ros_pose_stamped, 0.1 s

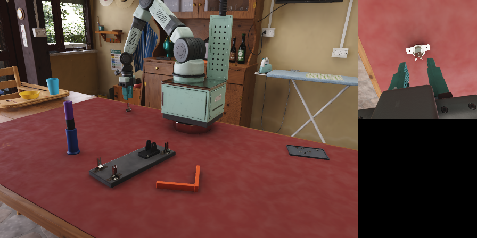R -22 -442 849, 0 0 -100, 100 8 0, 34. Camera 1125 572 1240, -82 -47 -33, -51 86 2
pose: {position: {x: -0.0219, y: -0.4416, z: 0.8491}, orientation: {x: 0.678, y: 0.735, z: 0.001, w: 0.001}}
gripper: {position: 0.0337}

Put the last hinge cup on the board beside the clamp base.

pose: {position: {x: -0.0203, y: -0.4426, z: 0.8248}, orientation: {x: 0.675, y: 0.738, z: 0.003, w: 0.001}}
